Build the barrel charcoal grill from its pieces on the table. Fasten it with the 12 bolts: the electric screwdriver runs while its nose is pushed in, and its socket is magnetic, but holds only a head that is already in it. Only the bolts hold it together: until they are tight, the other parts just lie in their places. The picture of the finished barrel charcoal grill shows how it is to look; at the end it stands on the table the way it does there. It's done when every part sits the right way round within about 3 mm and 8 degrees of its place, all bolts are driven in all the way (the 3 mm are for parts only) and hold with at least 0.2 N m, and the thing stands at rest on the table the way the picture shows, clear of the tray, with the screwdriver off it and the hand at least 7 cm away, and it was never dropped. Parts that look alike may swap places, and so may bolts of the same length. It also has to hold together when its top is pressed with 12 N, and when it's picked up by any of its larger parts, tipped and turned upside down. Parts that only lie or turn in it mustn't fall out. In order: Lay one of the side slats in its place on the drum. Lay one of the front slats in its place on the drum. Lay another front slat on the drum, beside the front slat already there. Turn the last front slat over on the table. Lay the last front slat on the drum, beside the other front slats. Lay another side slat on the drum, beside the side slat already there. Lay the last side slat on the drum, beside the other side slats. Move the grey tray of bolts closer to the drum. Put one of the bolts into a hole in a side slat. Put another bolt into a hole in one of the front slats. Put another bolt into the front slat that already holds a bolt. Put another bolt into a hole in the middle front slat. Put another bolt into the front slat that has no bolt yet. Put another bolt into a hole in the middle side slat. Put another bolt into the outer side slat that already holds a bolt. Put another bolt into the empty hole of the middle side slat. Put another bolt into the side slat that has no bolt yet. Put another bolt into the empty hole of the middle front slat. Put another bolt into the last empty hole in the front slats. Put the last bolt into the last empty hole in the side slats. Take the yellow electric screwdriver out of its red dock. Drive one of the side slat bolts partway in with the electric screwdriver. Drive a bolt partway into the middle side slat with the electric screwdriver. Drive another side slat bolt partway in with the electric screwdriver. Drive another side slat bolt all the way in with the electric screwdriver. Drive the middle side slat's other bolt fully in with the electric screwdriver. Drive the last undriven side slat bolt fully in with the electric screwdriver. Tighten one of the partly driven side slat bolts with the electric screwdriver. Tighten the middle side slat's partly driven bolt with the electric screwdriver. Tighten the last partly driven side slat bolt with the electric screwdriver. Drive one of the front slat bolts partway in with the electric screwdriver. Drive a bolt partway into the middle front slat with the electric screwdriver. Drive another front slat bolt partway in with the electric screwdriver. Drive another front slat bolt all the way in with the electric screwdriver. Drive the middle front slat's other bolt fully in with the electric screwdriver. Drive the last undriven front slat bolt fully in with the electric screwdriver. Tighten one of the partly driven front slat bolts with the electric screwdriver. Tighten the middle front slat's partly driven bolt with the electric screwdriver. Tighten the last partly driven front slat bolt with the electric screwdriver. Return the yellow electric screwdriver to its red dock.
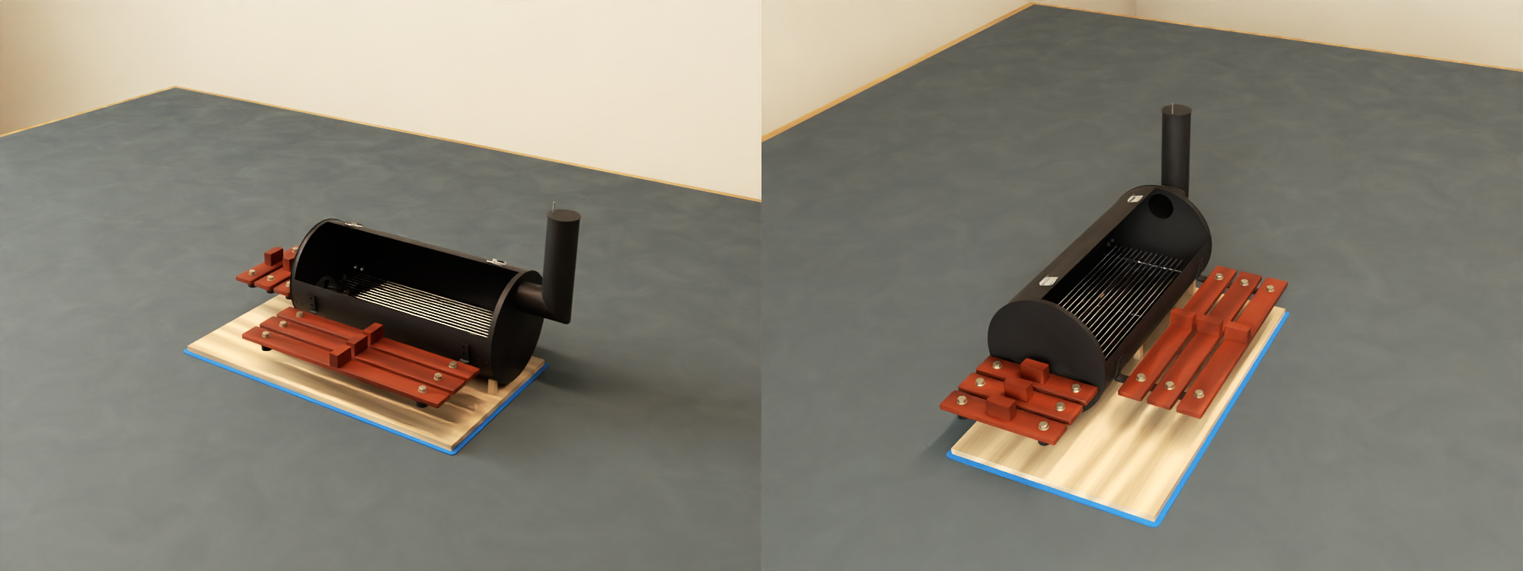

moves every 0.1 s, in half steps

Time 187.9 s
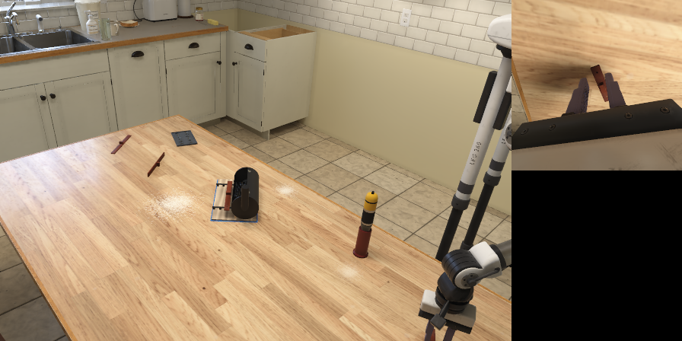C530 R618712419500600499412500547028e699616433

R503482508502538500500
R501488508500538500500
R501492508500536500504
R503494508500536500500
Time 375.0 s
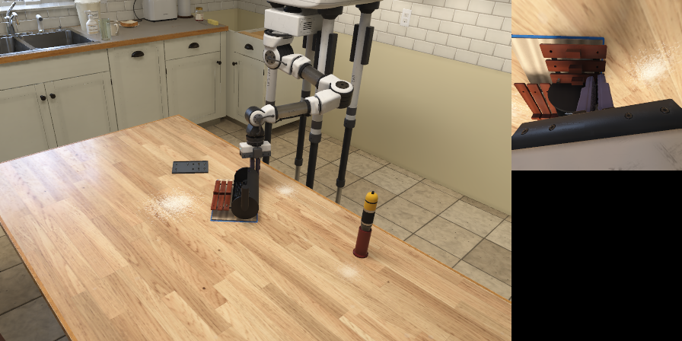C530 R510709602503599487597500524006e590639645

R500500500483500496500
R500502502477500493500
R499504504473500494500
R498502502479500495500
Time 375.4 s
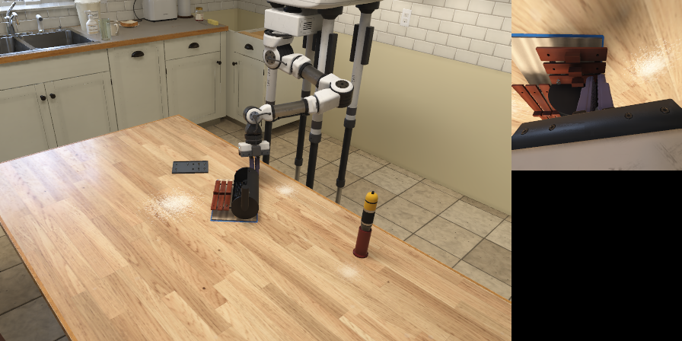C530 R510709602507596471597500524006e591638645

hold
R500500500
R500500502500500500500
hold
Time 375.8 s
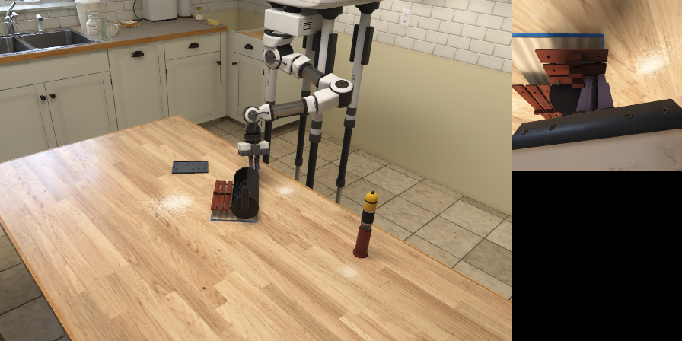C530 R510709602508594468597500524006e591638645

R500500500
hold
R500500500500500500505
hold
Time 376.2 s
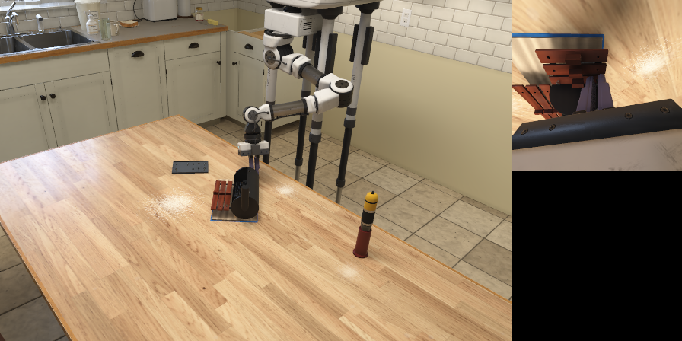C530 R510709602508594468597500524006e591638645

R500500500
hold
hold
hold
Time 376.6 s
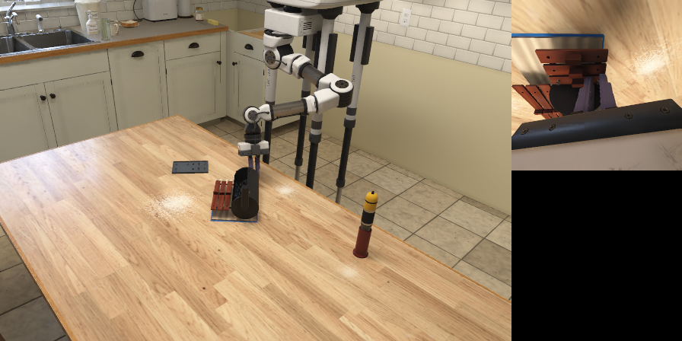C530 R510709602508594468597500524011e591638645

hold
hold
hold
hold
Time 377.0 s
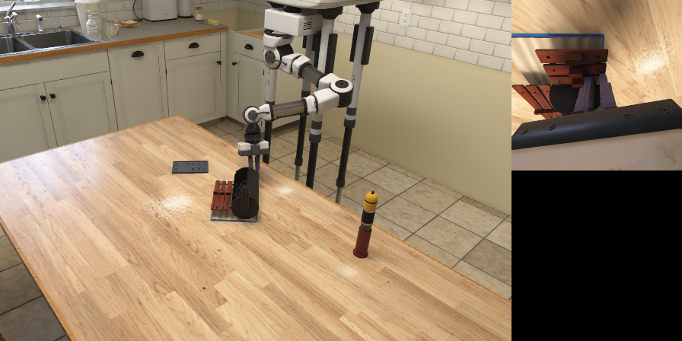C530 R510709602508594468597500524011e591638645

hold
hold
hold
hold
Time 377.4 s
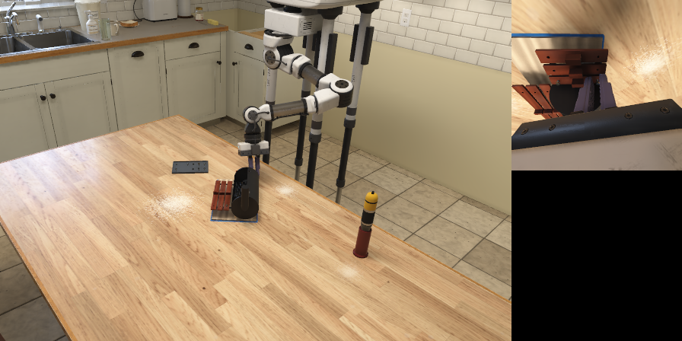C530 R510709602508594468597500524011e591638645

hold
hold
hold
hold
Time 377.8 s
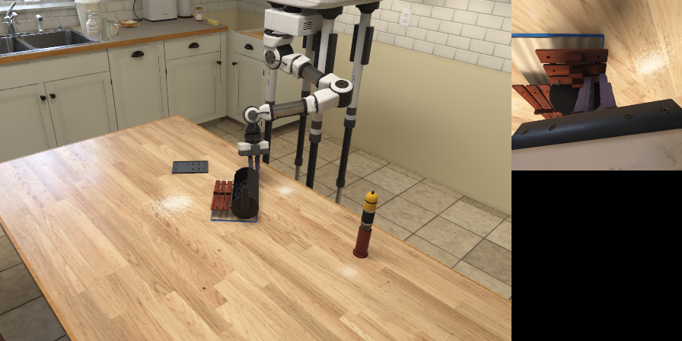C530 R510709602508594468597500524011e591638645

hold
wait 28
R500494500
R500482500
R496466501502500502500
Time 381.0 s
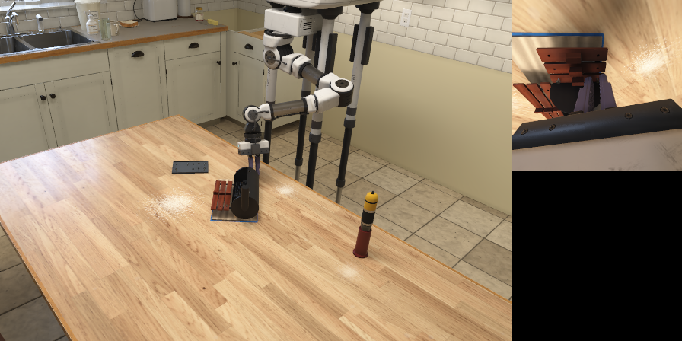C530 R510708602508594468597500524011e591637645

R492452503506500501500e499484496
R479458509514502502500
R460476516527504506500
R445490522535504507500
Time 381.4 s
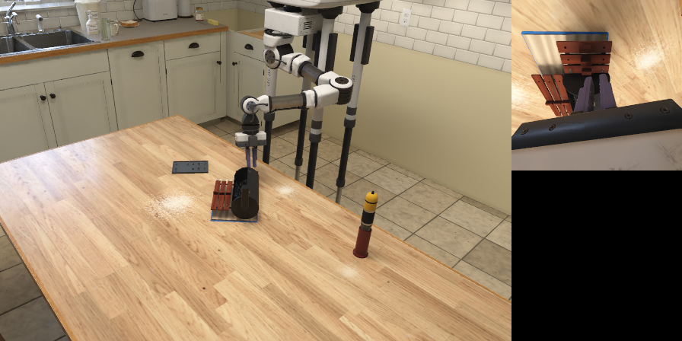C530 R505700604505597478597500523011e588635642

R439494523536504509500
R435496525535504507500
R431500528537504507500
R429502528537504507500e439530472
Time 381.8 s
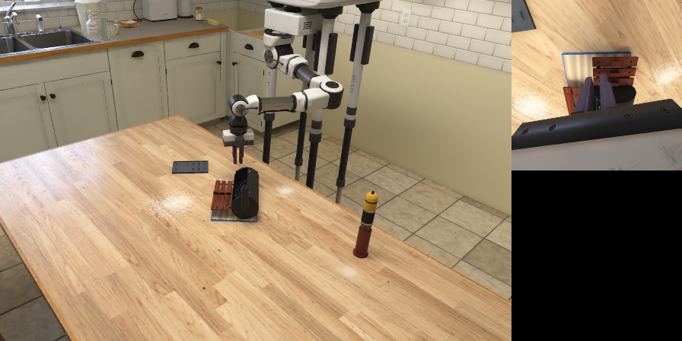C530 R491699609499600505598500520011e577638635

R429500528535504507500
R430502530535504507500
R430502530535504507500
R429504528537504507500
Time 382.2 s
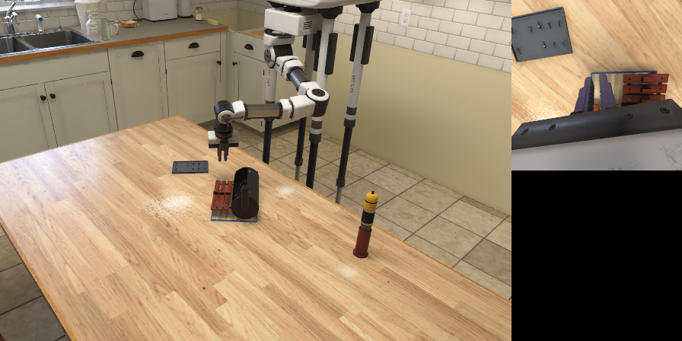C530 R476699616495595531599500517011e563644630

R429504526537504507500
R431508528535504505500
R433510528535504505500
R433516528537504505500
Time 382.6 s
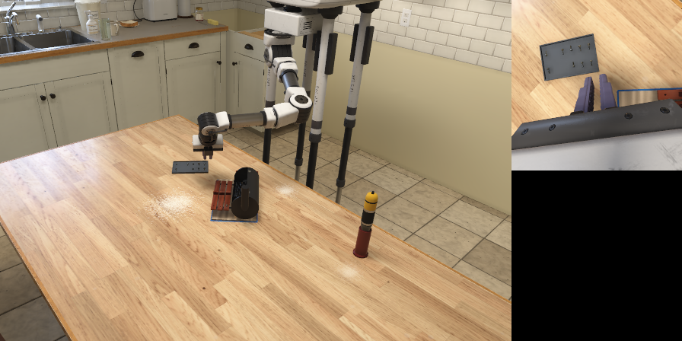C530 R461700621492583556599500514011e547649627

R437522525537504505500
R443536522533504505500
R450552517531504504500
R467556513523502503500
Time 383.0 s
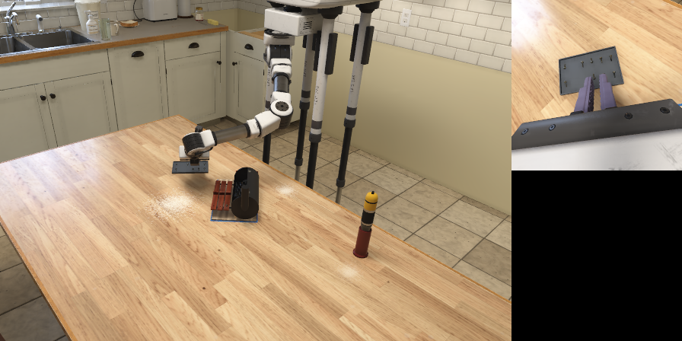C530 R449708626492565575599500510011e529656629

R485546506510500501500
R498528500502500500500
hold
R500502500
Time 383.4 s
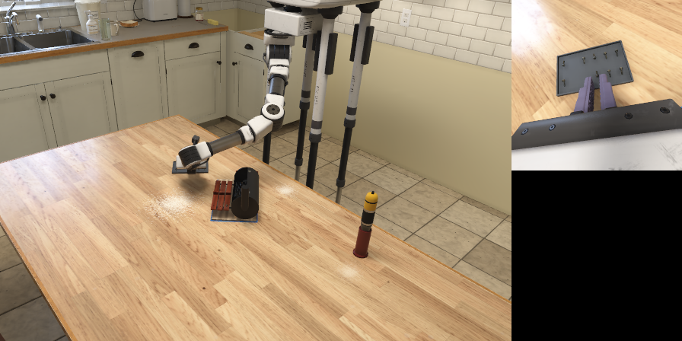C530 R447715627492561579599500510011e524659630

R500500500
hold
hold
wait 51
R499502506500498500500
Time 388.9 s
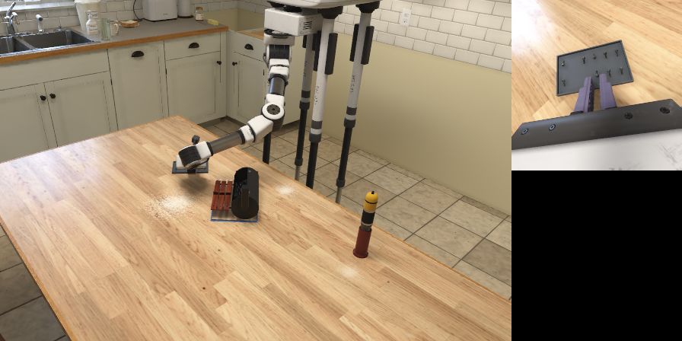C530 R447715627492562578599500510011e524659630

R498508514500496500500
R497512525500492500500
R496516531500492500500
R497516525500494500500
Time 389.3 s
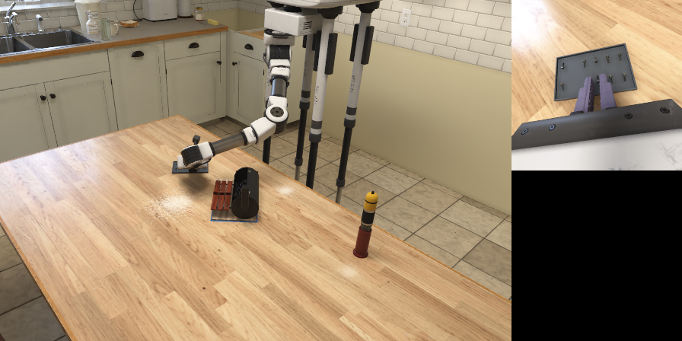C530 R446717631489562578599500515011e529662632

R500514514500496500500
R501510504
R500508502
hold
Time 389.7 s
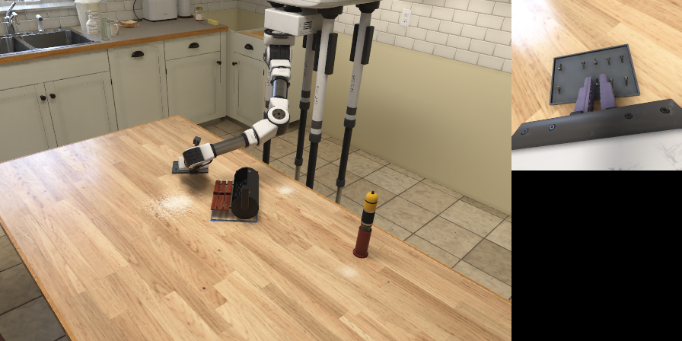C530 R446719633487562578599500516011e530664632

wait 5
R500502500
hold
R500504500500500500497
hold
hold
hold
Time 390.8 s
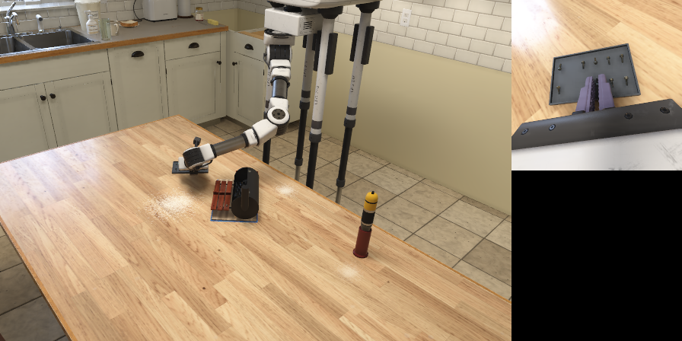C530 R446719633487562578599500516007e530664633

R500504500500500500497
hold
hold
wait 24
R500498500
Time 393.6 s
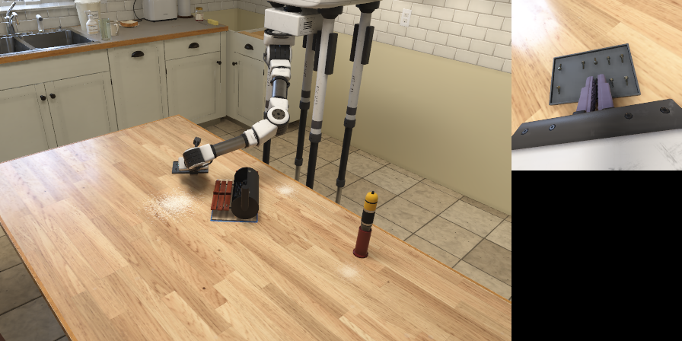C530 R446719633487561578599500516006e529664633

R500488500
R504462499496500499500
R513432494490500499500
R532422485482498499500
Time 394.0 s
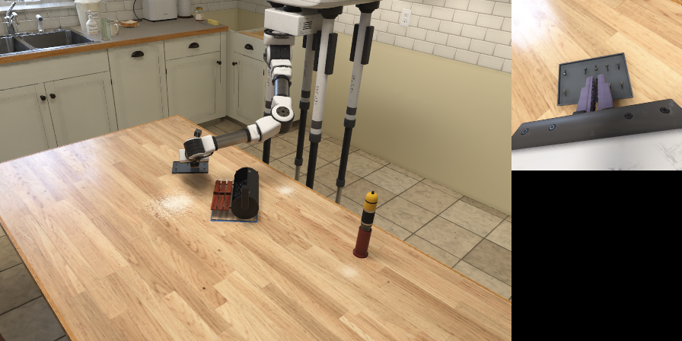C530 R448710632487566574599500517006e533661631

R555436476471498496500
R572456470465498493500
R580470466465496493500
R582480466465496493500
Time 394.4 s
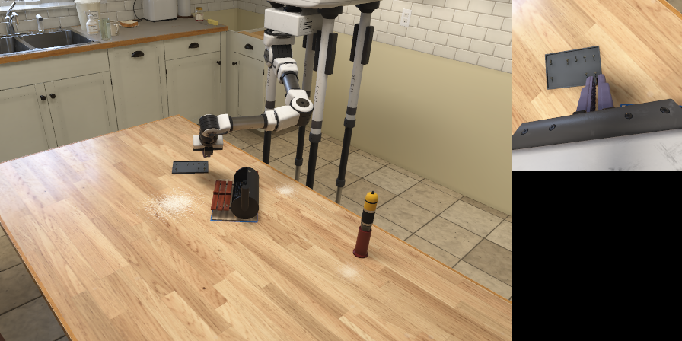C530 R464701626489583555598500519006e551652629

R586488464465498493500
R586492464465498493500
R588496463462498491500e580474521
R588498465462498491500
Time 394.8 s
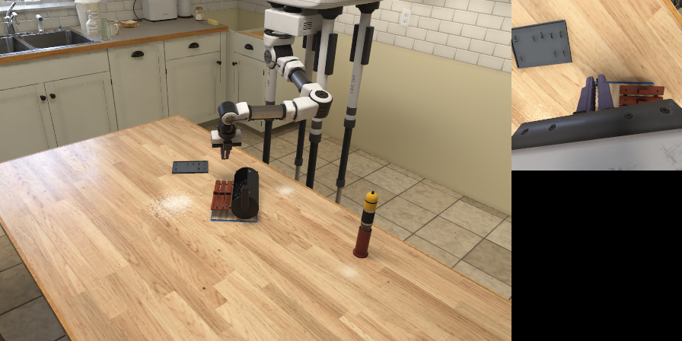C530 R480699619493594534598500521006e568645632

R588500465464498491500
R586500466464496491500
R582502466465496493500
R576504469465498493500
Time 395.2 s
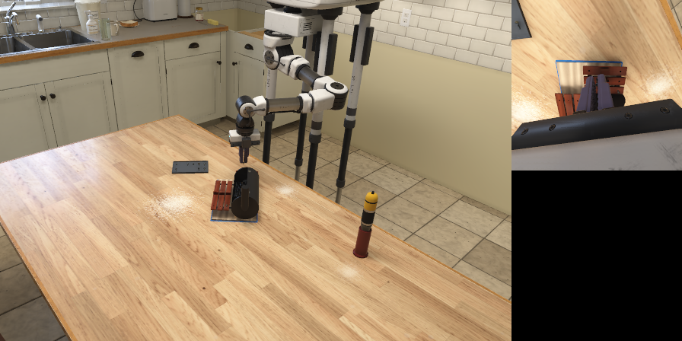C530 R500700611498600504597501523006e584639640

R571508472464498491500
R553514478473498492500
R531524488483498496500e519508520
R511524494
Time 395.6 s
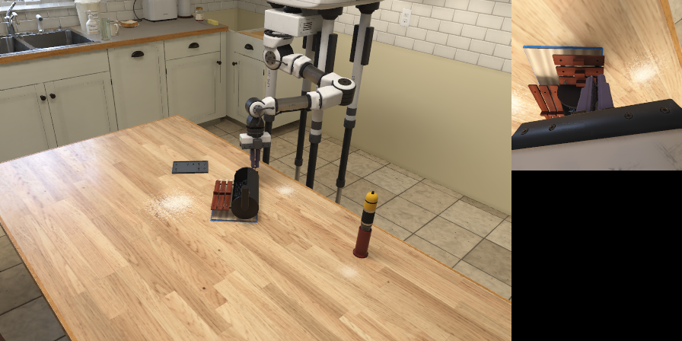C530 R510703608503599487597501525006e592637646

R504514499498500498500
hold
hold
hold
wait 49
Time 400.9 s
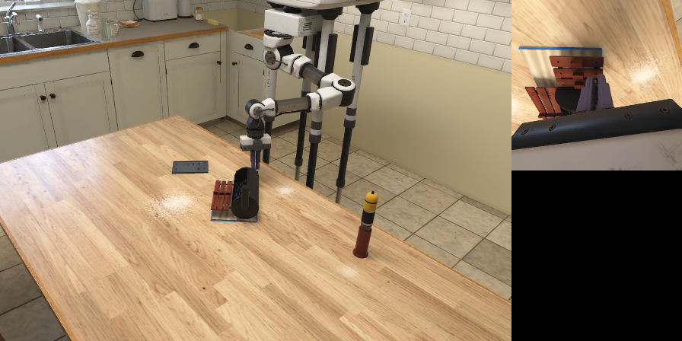C530 R510704608503599486597500524006e593638647

R498506500
R498512500
R500516500
R500516500
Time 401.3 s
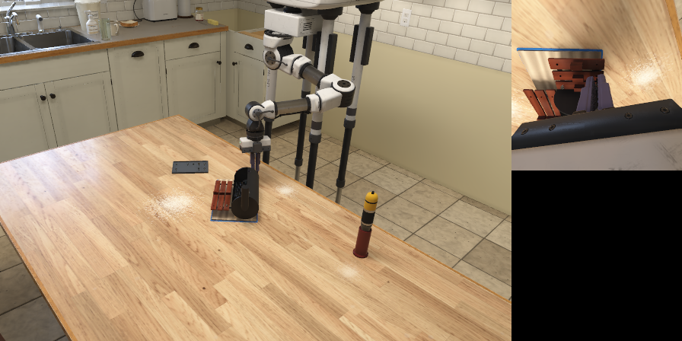C530 R510707608504599486597500524006e592639647

R500514500
R500508500
R500504498
R500504498
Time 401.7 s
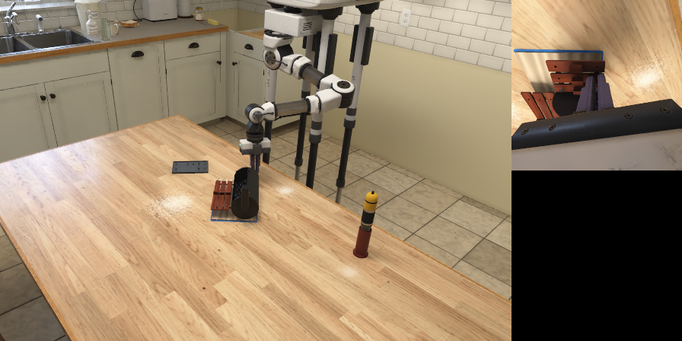C530 R510708607503599486597500524006e592640647

hold
hold
R500500498
R500502498498500500500
R500502498492500497500
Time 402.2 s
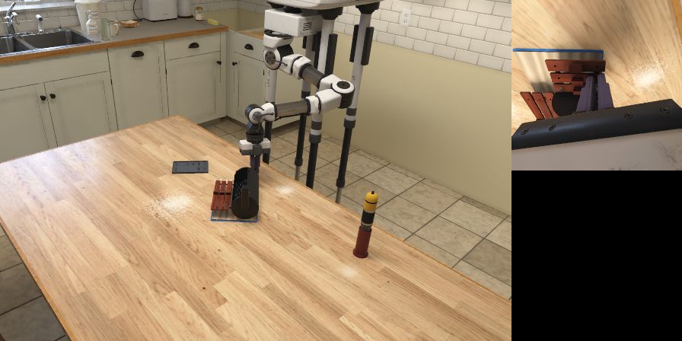C530 R510709607503599486597500524006e592640646

R500502502483500496500
R500502502475500493500
R499502504473500494500e498504502
R499502504481500497500
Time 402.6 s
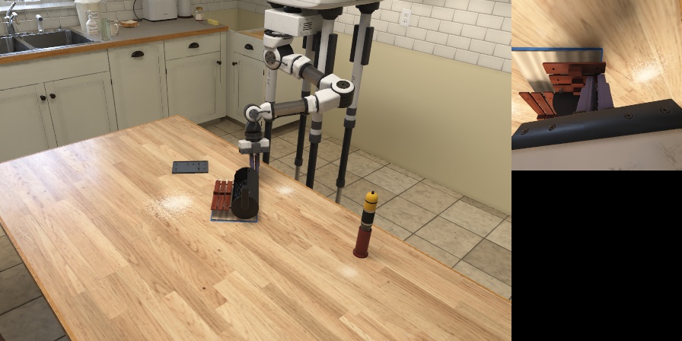C530 R510709607508595470597500524006e592640647

hold
hold
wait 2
R500500500500500500505
hold
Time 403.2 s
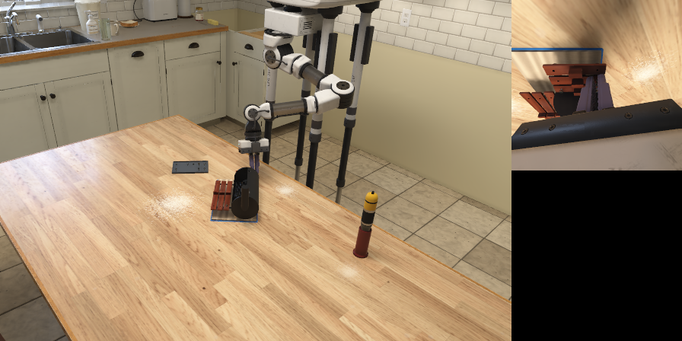C530 R510709608508594467597500525006e592640647

hold
hold
hold
hold
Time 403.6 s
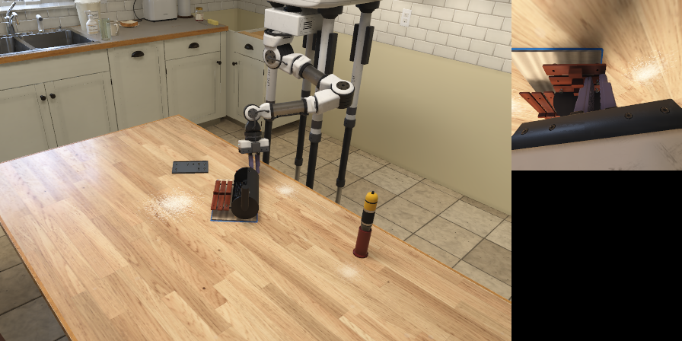C530 R510709608508594467597500525011e592640647

hold
hold
hold
hold
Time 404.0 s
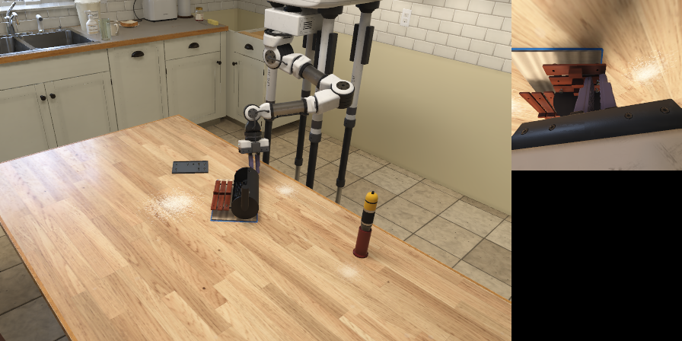C530 R510709608508594467597500525011e592640647

hold
hold
hold
hold
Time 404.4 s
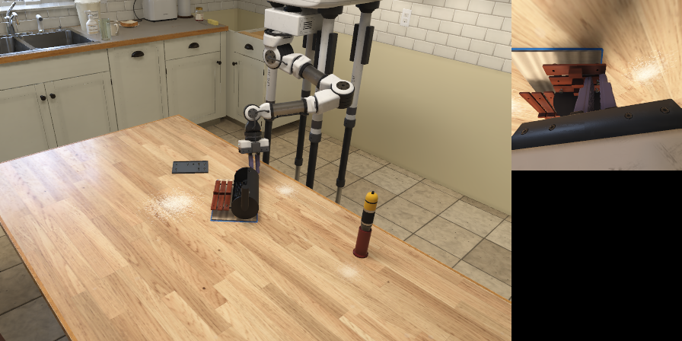C530 R510709608508594467597500525011e592640647

hold
hold
hold
hold
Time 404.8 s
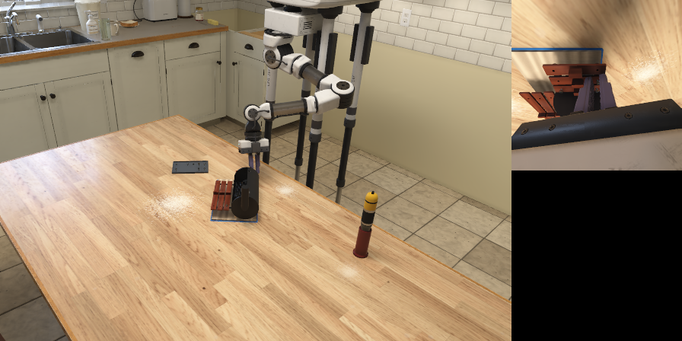C530 R510709608508594467597500525011e592640647

hold
hold
hold
hold
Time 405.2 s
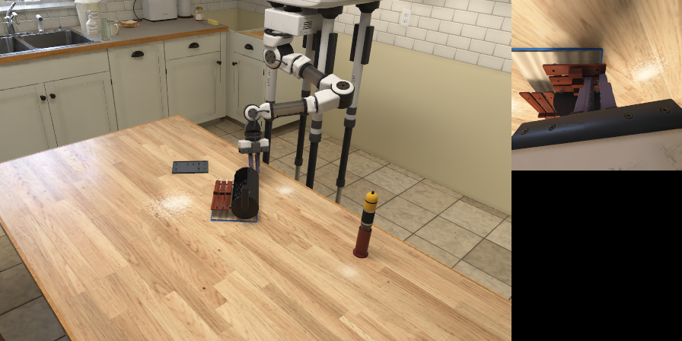C530 R510709608508594467597500525011e592640647

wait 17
R500492500
R500482500
R496468501502500500500
R494454503506500499500
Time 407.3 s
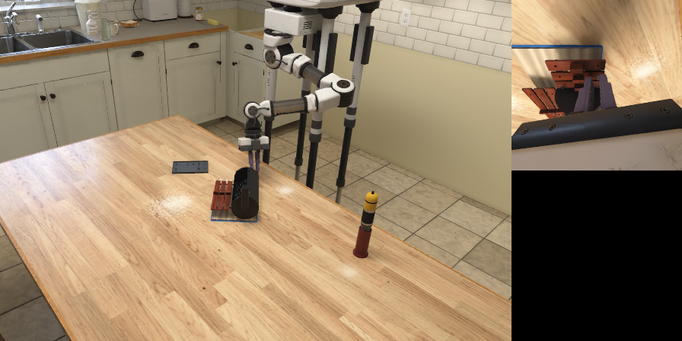C530 R510706608508594468597500525011e592638646

R479458509514502502500
R460474518525504507500e475504479
R445488524533504507500
R437494529538504509500
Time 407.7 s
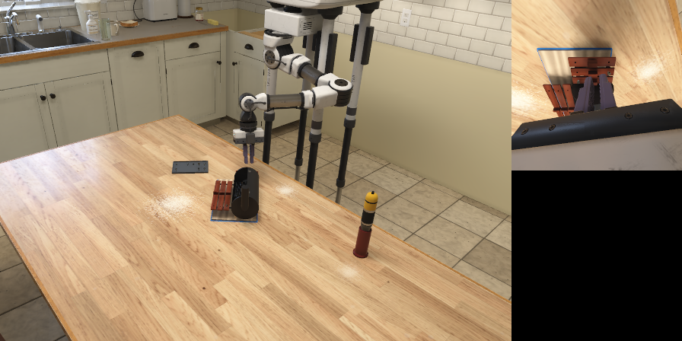C530 R502699611504599484597500522011e587637642

R434496532538504509500
R432498532535504507500
R430500532535504507500
R428502532537504507500e438532474
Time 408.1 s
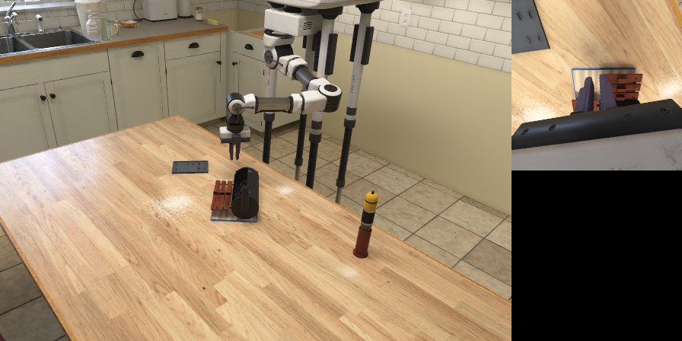C530 R487699618498599511598500520011e576641635

R428502534537504507500
R426504535535504507500
R428506534535504507500
R430506534537504507500
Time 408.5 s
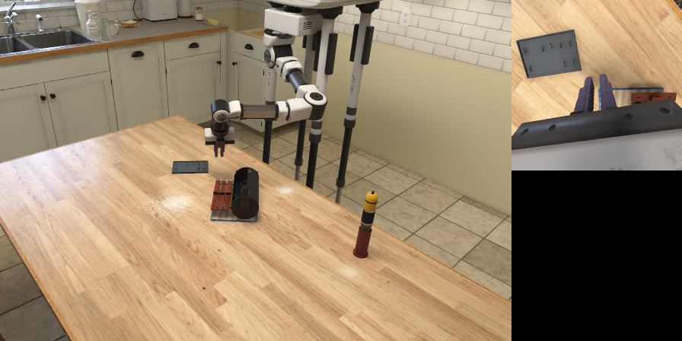C530 R472699625494593537599500517011e562647630

R430508534537504505500
R430510534535504505500
R434514532535504505500
R436520531537504505500
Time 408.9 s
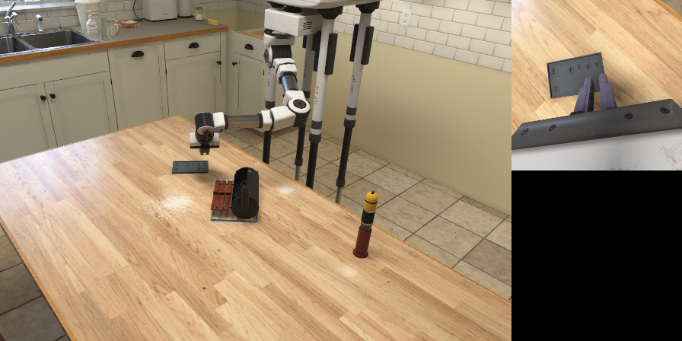C530 R457702632492579561599500513011e546654629

R441534529535504505500
R449550523531504504500
R466552515523502503500
R483546508512502502500
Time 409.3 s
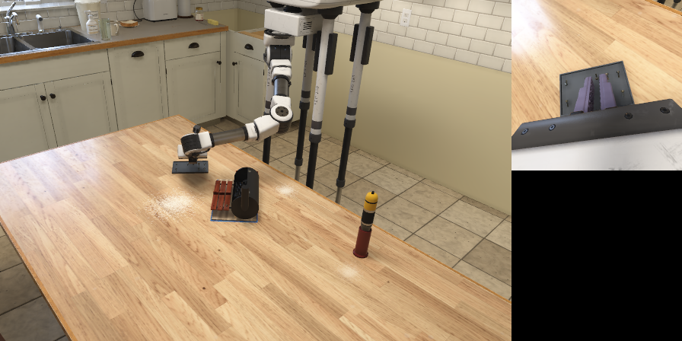C530 R446711637492563577599500510011e531662631

R496530503
hold
hold
R500500500
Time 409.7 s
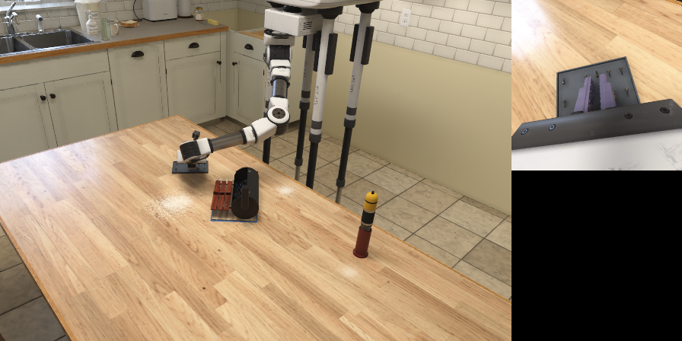C530 R446714637492561579600500510011e530663632

hold
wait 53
R499504504500496500500
R498508514500492500500
R497512525500490500500
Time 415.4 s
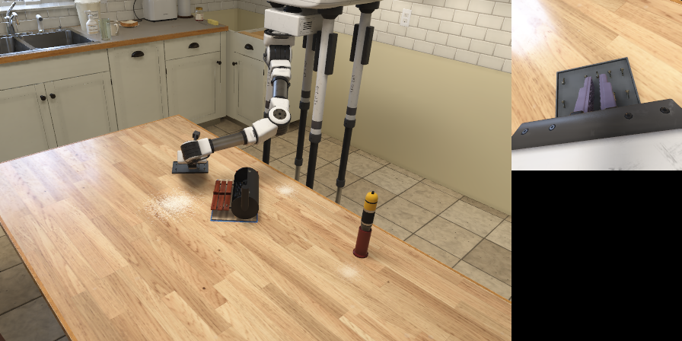C530 R446715639490562578599500513011e531664632

R496516531500488500500
R497516525500490500500
R500514514
R499510506
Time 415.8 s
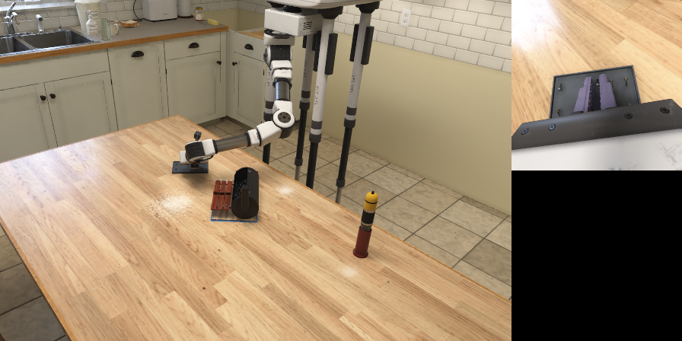C530 R445718643485562577598500519011e535668635

R500508502
R500506500
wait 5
R500502500500500500497
hold
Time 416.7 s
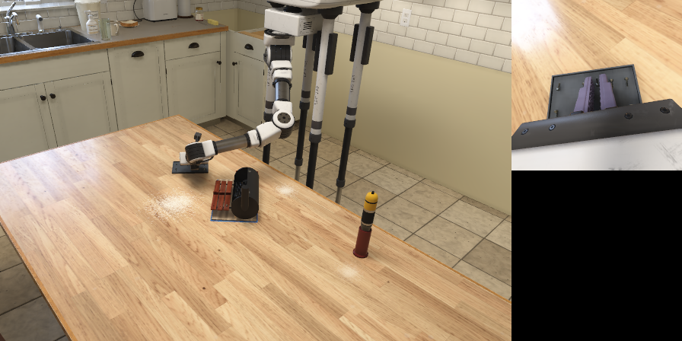C530 R445719644485561578598500519011e535669635

hold
hold
R500502500500500500497
hold
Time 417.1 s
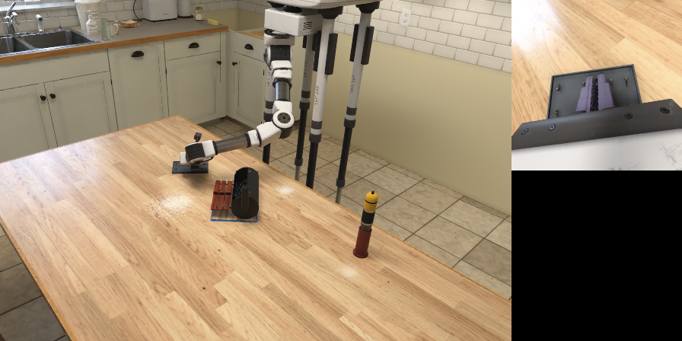C530 R445719644485561578598500519006e535669635

hold
hold
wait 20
R498494500
R500482500
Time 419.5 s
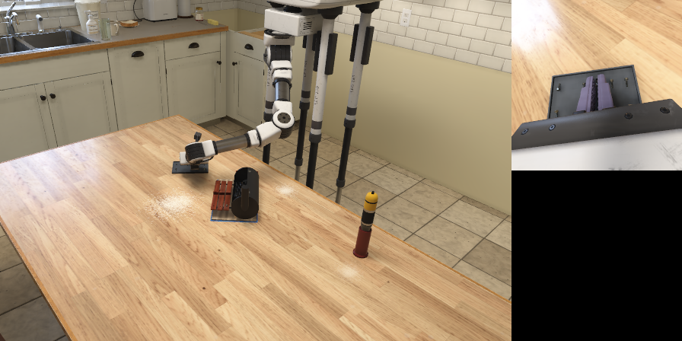C530 R445719644485561578598500519006e535668635

R507454495494500499500
R519426489488500498500
R540424480479498497500
R559442471471498494500
